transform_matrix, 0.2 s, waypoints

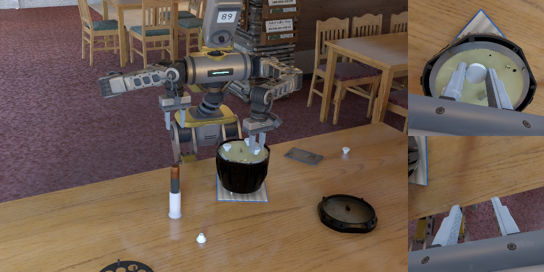R 370 -270 243, 0 0 -100, 9 -100 0, 46. L 534 -1 191, -1 0 -100, 23 -97 0, 31. Base. Camera 1954 -676 991, -85 28 -44, 30 95 2
right matrix: 0.996 0.090 -0.002 0.370 0.090 -0.996 0.003 -0.270 -0.001 -0.003 -1.000 0.243; gripper: 0.046
left matrix: 0.973 0.230 -0.005 0.534 0.230 -0.973 -0.001 -0.001 -0.005 0.000 -1.000 0.191; gripper: 0.031
base: 0.000 0.000 0.000

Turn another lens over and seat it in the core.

left matrix: 0.973 0.229 -0.006 0.535 0.229 -0.973 -0.001 -0.001 -0.006 0.000 -1.000 0.180; gripper: 0.000
